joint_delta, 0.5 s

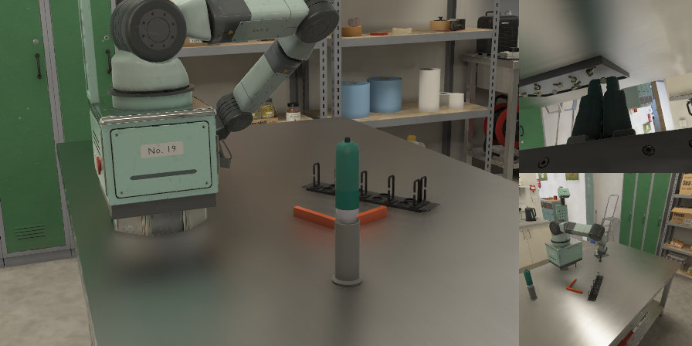R joints -10 84 44 116 2 18 -122, 81 341 29, -71 40 -59, -50 -86 2, 6. Camera -203 -1332 449, 29 92 -26, 95 -31 -3

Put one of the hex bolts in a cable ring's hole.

R493335413564506492578494
